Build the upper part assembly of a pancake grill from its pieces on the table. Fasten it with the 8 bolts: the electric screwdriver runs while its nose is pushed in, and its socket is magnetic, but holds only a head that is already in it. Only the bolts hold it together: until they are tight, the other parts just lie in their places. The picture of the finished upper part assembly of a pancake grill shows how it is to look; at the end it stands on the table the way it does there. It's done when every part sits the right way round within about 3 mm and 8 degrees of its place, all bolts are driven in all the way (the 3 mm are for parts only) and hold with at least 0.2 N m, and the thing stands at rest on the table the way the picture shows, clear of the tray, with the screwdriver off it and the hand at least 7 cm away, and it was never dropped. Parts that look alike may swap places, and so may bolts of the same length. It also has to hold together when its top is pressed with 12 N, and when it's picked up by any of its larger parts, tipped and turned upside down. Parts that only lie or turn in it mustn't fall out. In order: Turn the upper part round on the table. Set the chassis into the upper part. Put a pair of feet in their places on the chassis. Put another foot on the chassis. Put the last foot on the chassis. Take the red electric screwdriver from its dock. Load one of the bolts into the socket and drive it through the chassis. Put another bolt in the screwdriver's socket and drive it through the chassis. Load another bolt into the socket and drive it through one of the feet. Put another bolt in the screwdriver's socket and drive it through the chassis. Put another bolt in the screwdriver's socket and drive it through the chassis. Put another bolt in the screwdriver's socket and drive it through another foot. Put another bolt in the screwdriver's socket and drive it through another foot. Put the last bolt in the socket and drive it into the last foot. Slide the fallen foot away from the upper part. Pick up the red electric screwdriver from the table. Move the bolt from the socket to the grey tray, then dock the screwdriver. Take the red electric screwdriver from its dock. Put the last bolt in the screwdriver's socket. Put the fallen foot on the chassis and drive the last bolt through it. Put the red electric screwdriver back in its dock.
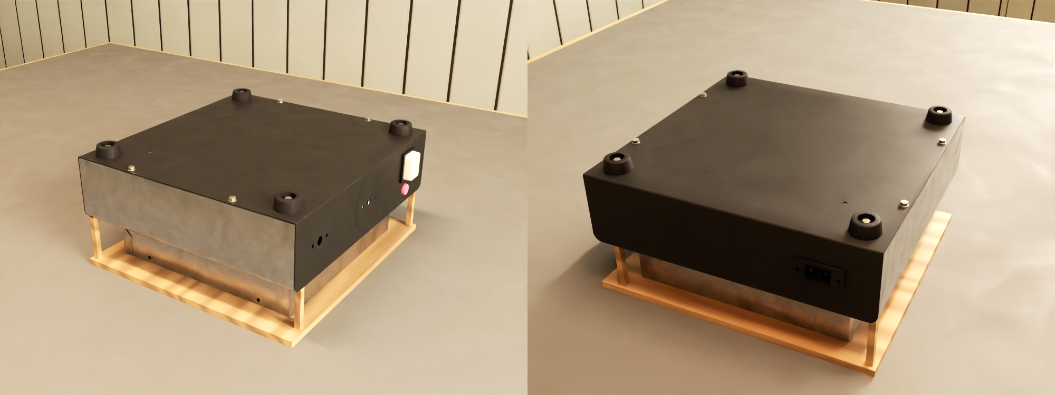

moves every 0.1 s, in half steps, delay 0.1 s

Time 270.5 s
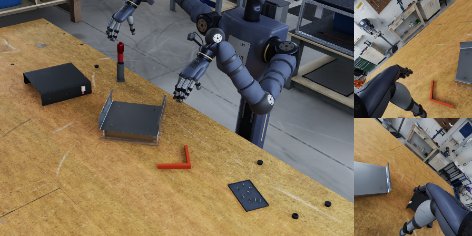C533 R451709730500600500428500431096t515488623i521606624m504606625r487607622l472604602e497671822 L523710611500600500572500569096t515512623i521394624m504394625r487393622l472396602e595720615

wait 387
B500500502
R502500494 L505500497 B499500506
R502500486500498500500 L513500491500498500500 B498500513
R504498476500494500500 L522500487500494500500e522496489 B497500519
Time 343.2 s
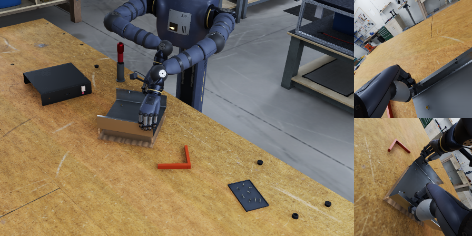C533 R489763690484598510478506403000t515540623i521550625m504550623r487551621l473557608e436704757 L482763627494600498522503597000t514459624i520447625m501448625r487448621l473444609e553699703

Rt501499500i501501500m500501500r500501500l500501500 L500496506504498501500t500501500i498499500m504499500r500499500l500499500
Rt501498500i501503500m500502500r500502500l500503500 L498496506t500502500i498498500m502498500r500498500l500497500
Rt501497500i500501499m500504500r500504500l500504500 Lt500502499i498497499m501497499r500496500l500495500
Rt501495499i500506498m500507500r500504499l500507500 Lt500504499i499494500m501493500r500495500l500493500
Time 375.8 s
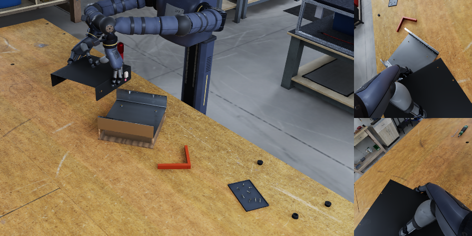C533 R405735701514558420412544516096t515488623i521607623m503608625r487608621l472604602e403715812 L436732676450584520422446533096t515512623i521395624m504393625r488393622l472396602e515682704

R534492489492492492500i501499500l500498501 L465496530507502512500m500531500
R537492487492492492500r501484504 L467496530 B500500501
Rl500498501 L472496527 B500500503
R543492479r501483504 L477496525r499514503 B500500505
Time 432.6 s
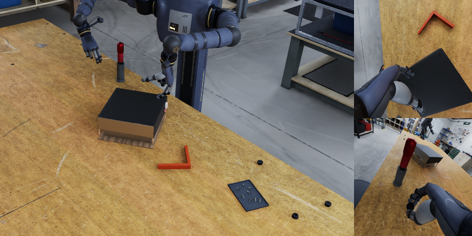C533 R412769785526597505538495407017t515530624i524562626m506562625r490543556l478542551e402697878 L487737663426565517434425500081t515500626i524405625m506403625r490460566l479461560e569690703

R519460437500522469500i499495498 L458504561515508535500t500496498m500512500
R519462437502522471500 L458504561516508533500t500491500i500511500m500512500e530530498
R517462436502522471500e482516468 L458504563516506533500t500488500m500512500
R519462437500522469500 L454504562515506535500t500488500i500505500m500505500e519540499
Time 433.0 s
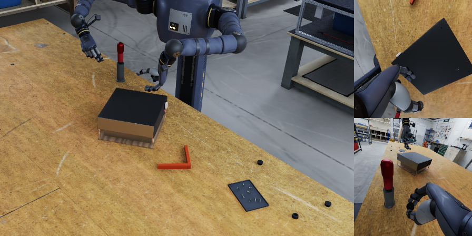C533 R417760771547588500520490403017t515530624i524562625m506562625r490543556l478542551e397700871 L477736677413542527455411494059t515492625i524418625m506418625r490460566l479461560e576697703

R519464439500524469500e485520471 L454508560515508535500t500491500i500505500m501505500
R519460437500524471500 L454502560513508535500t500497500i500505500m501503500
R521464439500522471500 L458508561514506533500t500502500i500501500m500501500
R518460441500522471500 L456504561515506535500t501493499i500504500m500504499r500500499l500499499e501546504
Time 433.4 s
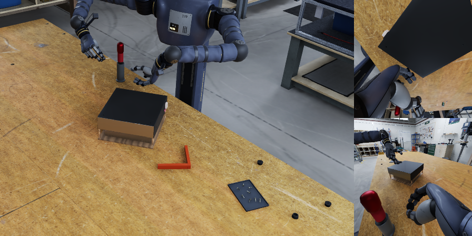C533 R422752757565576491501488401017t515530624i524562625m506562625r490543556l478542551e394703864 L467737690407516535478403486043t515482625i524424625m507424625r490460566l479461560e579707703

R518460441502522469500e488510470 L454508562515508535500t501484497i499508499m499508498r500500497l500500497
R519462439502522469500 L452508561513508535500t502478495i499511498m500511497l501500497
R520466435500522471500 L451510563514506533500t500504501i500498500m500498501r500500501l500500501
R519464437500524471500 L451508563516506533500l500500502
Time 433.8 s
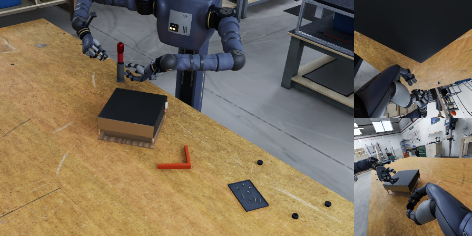C533 R426743744578560481482491402016t515530624i524562625m506562625r490543556l478542551e391706857 L457737704409488539502403476018t516466621i523433624m506433623r490460564l479461558e578719704

R520464441500522471500 L454510562514506533500t499514503
R521466448501520473500 L458508553512506530500
R517472455500518477500 L467504543510504525500e474550520
R513482468500512484500 L477504529508504517500
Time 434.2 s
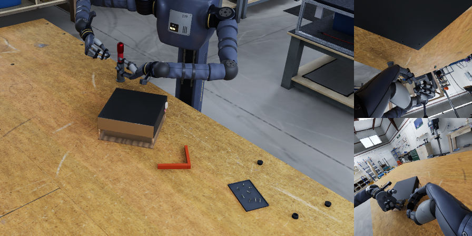C533 R431735731584544469466497406016t515530624i524562625m506562625r490543556l478542551e389708849 L448738716416464541523409466040t515480625i523426625m506426625r490460566l479461560e572734708

R510488480501508490500t500510498 L486502519504502509500
R505494489499504496500 L495502511503502505500
hold
Rt501509497 L500500500500500500500
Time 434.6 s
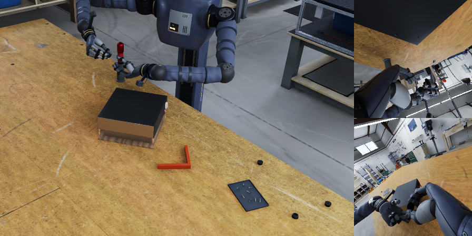C533 R432733727585538464462500408016t514531625i524562625m506562625r490543556l478542551e388708845 L445738720420457541528412463040t515480625i523425625m506426625r490460566l479461560e569739710

hold
Rt501507498i499495499m500496499
Rt501502500
Ri500498500
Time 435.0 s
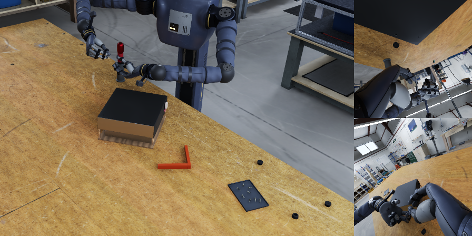C533 R432733727585538464462499408002t515540622i523556624m506557624r490543556l478542551e388708845 L445738720419457541528411463040t515480625i523425625m506426625r490460566l479461560e569739710

Rt500501500i500499500m500498500
Rt500502500i500498500
Rm500498500
Rt500502500
Rt500502500i500499500m500498500
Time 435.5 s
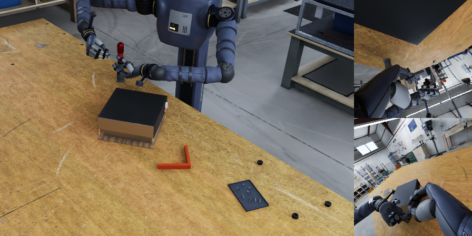C533 R432733727585538464462499408000t516542622i523553624m506554624r490543556l478542551e388708845 L445738720419457541528411463040t515480625i523425625m506426625r490460566l479461560e569739710

Rt499495502i501504501m500503501r500497510l501497509
Rt499494502
Rm500503501
Ri500501501m500501501l500500502
Rr500500501
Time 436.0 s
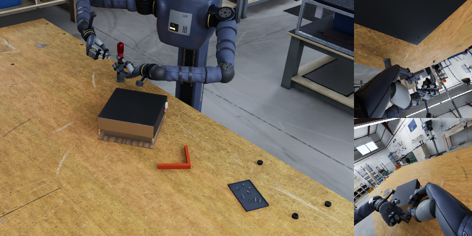C533 R432733727585538464462499408005t515537624i524557625m506557625r490540565l479539560e388708845 L445738720419457541528411463040t515480625i523425625m506426625r490460566l479461560e569739710

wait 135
L502500501
L507502498
L500500500
hold
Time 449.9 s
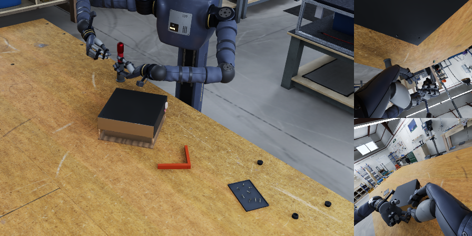C533 R432733727585538464462499408006t515536624i524557626m506557625r490540566l479539560e388708845 L446738719419457541528411463040t515480625i523425625m506426625r490460566l479461560e570739710

hold
hold
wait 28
L502500499
L507502496
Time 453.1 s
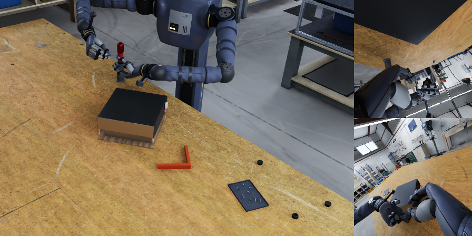C533 R432733727585538464462499408006t515536624i524557626m506557625r490540566l479539560e388708845 L445738720419457541528411463040t515480625i523425625m506426625r490460566l479461560e569739710

R499500502 L515506492
R496500505 L524510488
R492500508501500504500t500498500i500502500m500502500 L534514482499500498500
R489502511502498509500 L540514474495502495500
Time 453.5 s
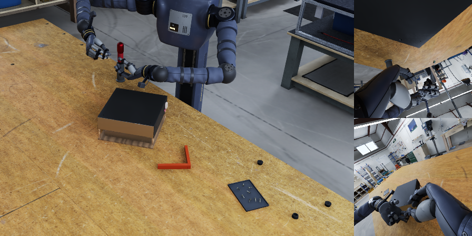C533 R432733727585538464462499408006t515536624i524557626m506557625r490540566l479539560e389708846 L448739718419457541528411463040t515480625i523425625m506426625r490460566l479461560e572740711

R489504511504496516500t500495500i500505500m500505500 L544510467490502491500
R489506509506494522500 L547504459485502486500
R490508506509494527500t500494500i500506500m500506500 L545500456483504479500
R491510504510494532500t500495500i500505500m500505500 L544498452480506476500
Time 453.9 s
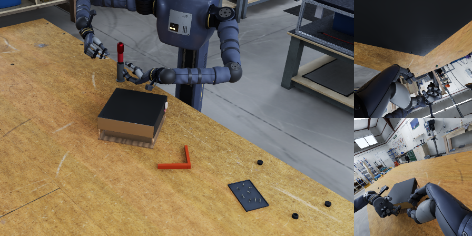C533 R429734730581548468464498407014t515532624i524561626m506562625r490540566l479539560e389707847 L457742711417466544521407469040t515480625i523425625m506426625r490460566l479461560e579736709

R493510502509492534500t500495500i500505500m500505500 L542496451476506473500
R494510500509492534500t500494500i500506500m500506500 L542496453476506473500e509436482
R494510498509492536500t500495500i500505500m500505500 L541494455476506473500
R496510499509492536500t500494500i500506500m500506500 L542492453476506473500
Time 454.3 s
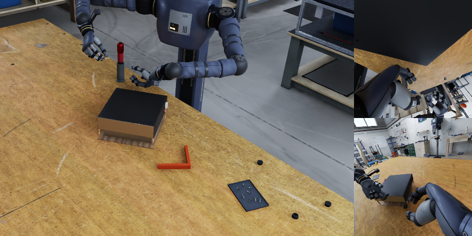C533 R427737730569568476470496405027t515526624i524568626m506568625r490540566l479539560e388705845 L467742701415490551502401484040t515481625i523425625m506426625r490460566l479461560e582724705

R496510501509492534500t501495500 L544492452476506473500
R496512501509492534500i500503500m500503500 L544494454476506473500
R496512501509492536500 L541494455476506473500
R498512501509492536500t500499500 L539494455476506473500
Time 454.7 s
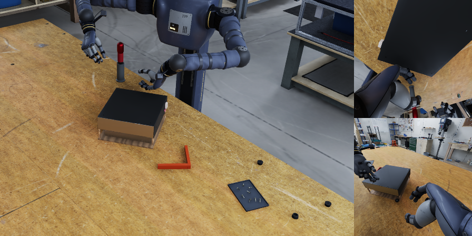C533 R425740731550585484476496403039t515520624i524574626m506574625r490540566l479539560e388704841 L476742691418516555482402502040t515481625i523425625m506426625r490460566l479461560e583713703

R497512503509494534500 L539494455476506473500
R498512501509492534500e498486477 L539494457476506473500
R496512501509492534500 L537494456476504473500
R498514501509492534500 L537496456476504473500
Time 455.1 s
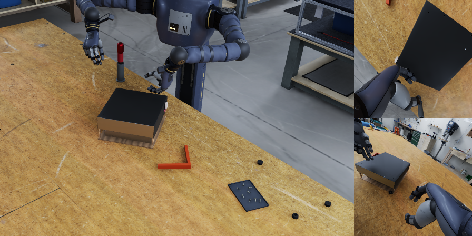C533 R423743731527596492483497402040t515519624i524574626m506574625r490540566l479539560e387703836 L485742682426541553463409519040t515481625i523425625m506426625r490460566l479461560e581705703

R497514503508494531500 L536498458476506473500
R496510501505494526500 L537496456474506472500
R496506501505496520500 L539496457474506472500
R499504502503498511500 L539494457476506475500
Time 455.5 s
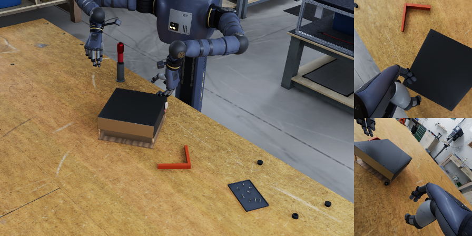C533 R421746732505600498488499401040t515519624i524574626m506574625r490540566l479539560e387701830 L494742672439564546447423536040t515481625i523425625m506426625r490460566l479461560e578698703

R502502501502498507500 L537496456476506473500
L537498456476504473500
R500500500 L536498458476504473500e488474505
Re499496502 L538500459476506473500
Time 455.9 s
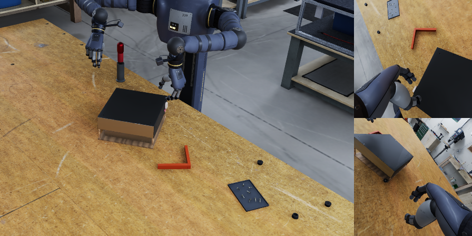C533 R421746732499600500489500401040t515519624i524574626m506574625r490540566l479539560e387701828 L503742662455582536435443550040t515481625i523425625m506426625r490460566l479461560e575693703

L538496459476506473500
L538496459476506473500
L538500459476506473500
L536498458474506472500
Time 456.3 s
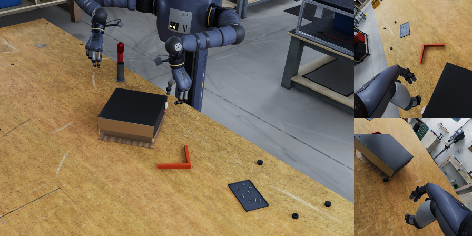C533 R421746732499600500490500401040t515519624i524574626m506574625r490540566l479539560e387701828 L512742653474594522429466561040t515481625i523425625m506426625r490460566l479461560e573688704

L536498460476504475500
L532500465479504478500
L527500470482504481500
L518500478487502486500
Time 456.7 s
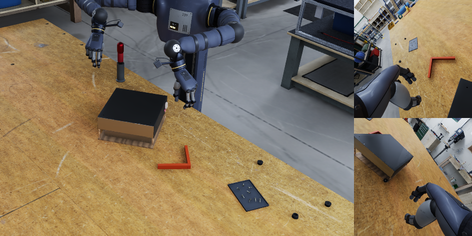C533 R421746732499600500490500401040t515519624i524574626m506574625r490540566l479539560e387701828 L521742643493600507427491568040t515481625i523425625m506426625r490460566l479461560e572686704

L511500489494500492500
L505502495497500497500
hold
L500500500
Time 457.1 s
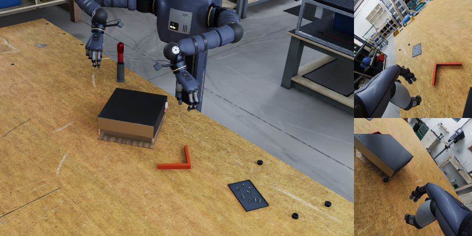C533 R421746732499600500489500401040t515519624i524574626m506574625r490540566l479539560e387701828 L524742640500600500427500569040t515481625i523425625m506426625r490460566l479461560e571686704

hold
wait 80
B499500501
R503500497 L508500500 B495500508
R512500487500496500500 L525500501500496500500 B487500520
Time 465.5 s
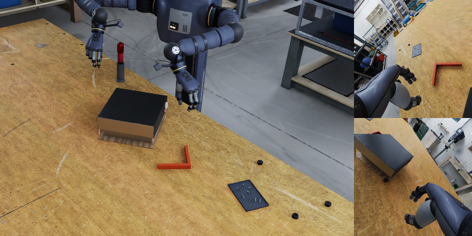C533 R421747732499600500490500401040t515519624i524574626m506574625r490540566l479539560e387701829 L524742640500600500427500569040t515481625i523425625m506426625r490460566l479461560e572686704

R528498474500492500500 L553498502500492500500 B477499534
R543494466500490500500 L573496506499490502500 B468499547
R549494466499490502500 L581496508499488502500 B461498557
R545498471498490501500 L570496511500490500500 B456497565
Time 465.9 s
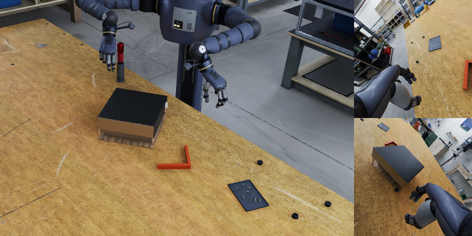C533 R442746725500600501506501400040t515519624i524574626m506574625r490540566l479539560e391701817 L559742652500600500417500555040t515481625i523425625m506426625r490460566l479461560e593686718

R538500475498490499500 L558498514500492500500e544494514 B451497571
R530498483500492500500 L544498514500494500500 B448497574
R521496493500496500500 L529496514500496500500 B447496576
R514498495498498499500 L518496509500496500500 B448496576
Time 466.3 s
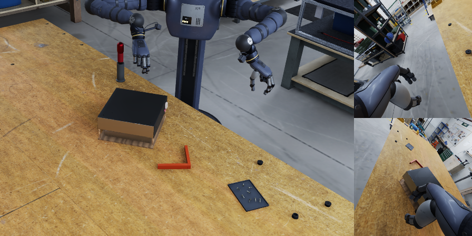C533 R480746726499600500534501406040t515519624i524574626m506574625r490540566l479539560e406701800 L613742687500600501405500531040t515481625i523425625m506426625r490460566l479461560e629686757

R504500499 L505500504 B451497571
R487502503500502500500 L485500494501502498500 B455497564
R472502503500504500500 L469498483501504498500 B461498557
R465502505501506498500 L463498475500506500500 B467498546
